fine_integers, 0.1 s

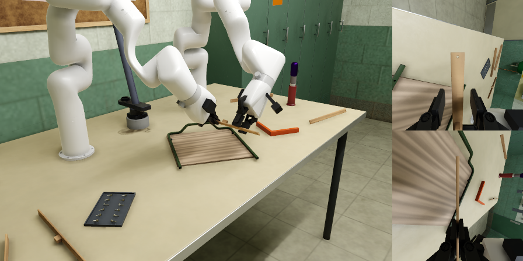R 455 -14 142, 0 71 -71, 0 71 71, 3. L 556 14 140, 0 -71 -71, 0 -71 71, 44. Camera 1127 -812 512, -64 68 -37, 73 68 -2
45515,-1400,14164,39,29005,11997,323,55582,1351,14029,23585,2,24,4407

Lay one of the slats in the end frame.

45514,-1395,14172,39,29009,11987,0,55528,1355,14024,23584,87,57,404
